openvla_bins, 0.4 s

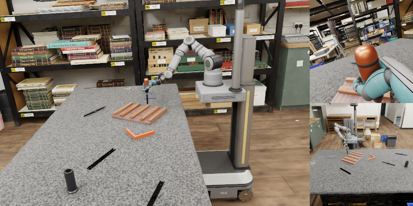R -81 -93 1869, -44 72 -54, -86 -17 48, 0, tips 13 31 101, 17 38 104, 3 35 101. Base. Camera 743, -6 -93 -36

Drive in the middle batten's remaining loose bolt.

128 129 128 128 128 128 0 128 128 128 128 128 128 128 128 128 128 128 128
